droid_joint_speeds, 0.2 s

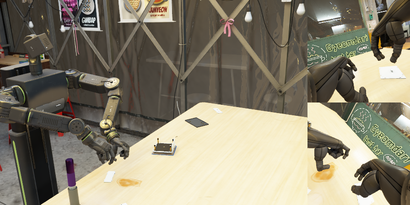R joints 100 36 -115 80 -98 34 -147, 661 -151 162, 5 7 -100, 93 36 7, 20, tips 12 23 104, 20 55 105, 5 55 105, -8 34 56, -18 33 50. L joints 87 12 -116 77 10 -39 134, 664 -68 126, 35 -48 -80, -93 -7 -37, 30, tips 12 -10 91, 13 -68 91, 5 -37 62, -8 -34 55, -18 -33 49. Torso joints 683. Base. Camera 1573 -1066 837, -55 78 -31, 82 56 -5

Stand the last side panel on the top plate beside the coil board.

[0.05, 0.01, 0.02, 0.01, 0.06, 0.05, -0.04, 0.76, 0.000, 0.000, 0.000, 0.000, 0.000, 0.000, 0.000, 0.000, 0.000, 0.000, 0.000, 0.000, 0.000, 0.000, 0.000, -0.01, -0.07, 0.13, 0.18, 0.71, -0.63, -0.22, 0.63, 0.000, 0.000, 0.000, 0.000, 0.000, 0.000, 0.000, 0.000, 0.000, 0.000, 0.000, 0.000, 0.000, 0.000, 0.000, -0.031, 0.000, 0.000, 0.00]
